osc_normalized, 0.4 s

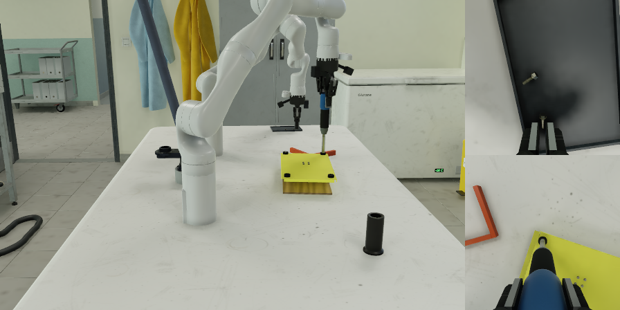R 478 116 1016, 0 1 -100, 24 -97 -1, 37. L 457 739 791, 0 0 -100, 11 99 0, 6. Camera 166 -1569 1303, -1 96 -28, 100 1 -1

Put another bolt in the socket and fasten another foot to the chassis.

[0.000, 0.000, 0.000, 0.000, 0.000, 0.000, 1.00, -0.030, 0.003, -0.020, 0.000, 0.000, 0.000, 0.81]
